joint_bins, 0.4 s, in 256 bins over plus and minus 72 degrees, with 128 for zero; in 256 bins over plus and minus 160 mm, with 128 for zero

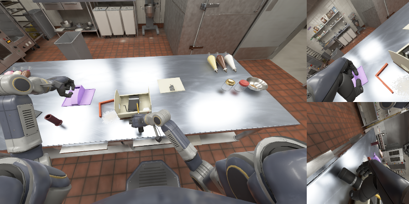R joints -1 6 -32 101 26 -67 -74, 400 63 53, 47 6 -88, -12 99 0, 57, tips 15 11 125, 21 83 125, 4 83 126, -12 84 121, -28 86 109. L joints 67 50 -42 102 46 -89 -2, 504 398 263, 14 0 -99, -99 0 -14, 3, tips 18 -34 106, 18 -60 108, 6 -44 74, -10 -40 66, -21 -39 60. Torso joints 580. Base. Camera 106 -4 673, 59 -5 -80, -7 -100 0

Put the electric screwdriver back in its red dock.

128 128 128 127 129 129 127 147 128 130 128 128 126 128 128 126 128 128 126 128 128 126 128 128 128 128 128 128 128 128 9 128 128 128 128 128 128 128 128 128 128 128 128 128 128 128 128 128 128 128
